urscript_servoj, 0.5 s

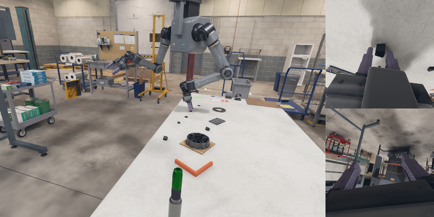R joints 4 15 -8 114 4 -64 -9, 592 -279 322, 81 -9 -58, -14 93 -35, 94. L joints -31 24 -32 111 -48 -93 39, 56 182 29, -22 26 -94, -75 -66 0, 32. Torso joints 559. Base. Camera 1094 1241 549, -54 -77 -34, -83 56 4
servoj([0.0652, 0.2637, -0.1382, 1.9950, 0.0740, -1.1099, -0.1516]) # right
rq_move(0) # right
servoj([-0.5467, 0.4171, -0.5610, 1.9392, -0.8445, -1.6285, 0.6872]) # left
rq_move(167) # left
set_torso([0.559])
set_base([0.000, 0.000, 0.0000])

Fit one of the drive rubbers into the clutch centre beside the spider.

servoj([-0.5522, 0.4031, -0.5470, 1.9352, -0.8463, -1.6385, 0.6719]) # left
rq_move(221) # left
set_base([0.000, 0.000, 0.0003])
